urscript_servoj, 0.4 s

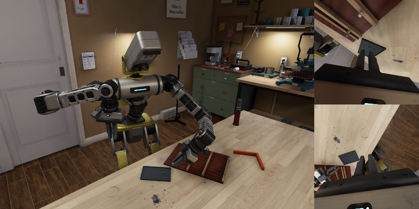R joints 97 55 -77 114 -79 105 96, 386 -223 256, 0 0 -100, -57 -82 0, 11. L joints 50 25 -50 78 -89 95 -69, 433 64 64, -37 -54 -76, 90 -41 -15, 12. Torso joints 366. Base. Camera 1121 -346 679, -85 38 -36, 41 91 0
servoj([1.6912, 0.9647, -1.3491, 1.9938, -1.3756, 1.8335, 1.6754]) # right
rq_move(229) # right
servoj([0.8729, 0.4359, -0.8772, 1.3543, -1.5519, 1.6631, -1.2116]) # left
rq_move(227) # left
set_torso([0.366])
set_base([0.000, 0.000, 0.0000])

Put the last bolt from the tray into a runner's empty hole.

servoj([0.8869, 0.3879, -0.8971, 1.3341, -1.5738, 1.6413, -1.4186]) # left
set_base([0.000, 0.000, 0.0003])
